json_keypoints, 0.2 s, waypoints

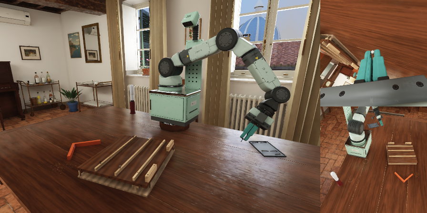R 163 441 97, 52 -40 -75, -4 87 -49, 6. Camera 928 534 406, -80 -55 -24, -57 82 -1
{"arm": {"points": [100.7, 488.7, 187.6, 163.7, 429.2, 103.5, 162.7, 452.3, 90.6]}}

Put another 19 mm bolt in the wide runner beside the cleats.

{"arm": {"points": [154.0, 475.4, 200.8, 214.8, 413.3, 116.9, 209.4, 434.8, 101.5]}}
